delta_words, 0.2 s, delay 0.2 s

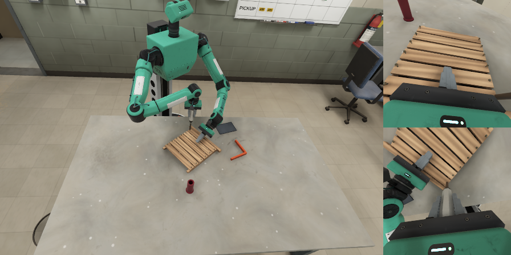R 72 946 1008, -1 100 0, -100 -1 -5, 27. L 126 1085 894, -60 56 -57, -69 0 73, 0. Base. Camera 1127, 6 73 68, 100 -8 0

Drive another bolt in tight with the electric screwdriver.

R left 29 up 16 near 34 ccw 1 close 13 L down 9 away 2 tipaway 1 tipright 1 B500500500
